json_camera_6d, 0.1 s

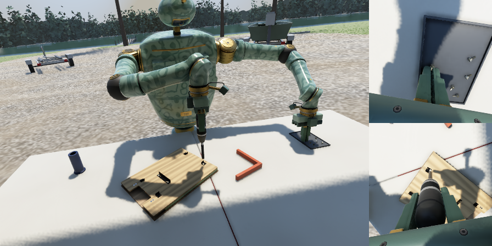R 61 9 735, 8 90 43, 5 43 -90, 35. L 556 72 926, 9 93 36, 99 -12 5, 2. Base. Camera 534, -9 -90 -44
{"right": {"position": [0.061, 0.009, 0.735], "rotation": [0.995, -0.096, 0.005, 0.046, 0.429, -0.902], "gripper": 0.035}, "left": {"position": [0.556, 0.072, 0.926], "rotation": [-0.087, -0.350, 0.933, 0.992, -0.120, 0.048], "gripper": 0.002}, "base": [0.000, 0.000, 0.000]}

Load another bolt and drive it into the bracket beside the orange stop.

{"right": {"position": [0.061, 0.009, 0.735], "rotation": [0.995, -0.097, 0.005, 0.046, 0.428, -0.902], "gripper": 0.000}, "left": {"position": [0.556, 0.070, 0.926], "rotation": [-0.087, -0.350, 0.933, 0.992, -0.120, 0.048], "gripper": 0.000}, "base": [0.000, 0.000, 0.000]}
